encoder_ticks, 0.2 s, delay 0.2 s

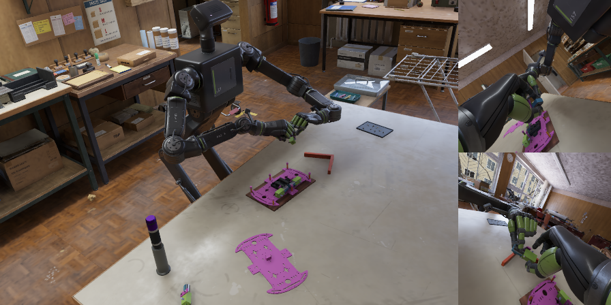R joints 42 48 -63 122 27 -30 50, 454 -21 911, 25 54 -80, 71 46 53, 20, tips 15 23 124, 15 72 126, 6 43 74, -10 40 66, -21 39 59. L joints 52 25 -57 63 143 -86 -97, 442 20 905, -30 -73 -62, 29 55 -78, 7, tips 16 -30 124, 16 -60 125, 7 -45 63, -10 -43 56, -22 -42 51. Torso joints 389. Base. Camera 1262 -1291 1759, -58 63 -52, 77 63 -9
2531,2591,1334,3438,2352,1703,2623,20,15,23,124,15,72,126,6,43,74,-10,40,66,-21,39,59,2643,2337,1397,2765,3674,1075,949,7,16,-30,124,16,-60,125,7,-45,63,-10,-43,56,-22,-42,51,389,0,0,2048

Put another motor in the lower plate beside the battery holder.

2535,2564,1323,3406,2355,1702,2614,20,15,23,124,15,72,126,6,43,74,-10,40,66,-21,39,60,2643,2337,1397,2766,3675,1075,949,0,16,-43,120,18,-47,121,7,-45,63,-11,-42,56,-22,-42,51,389,0,0,2048
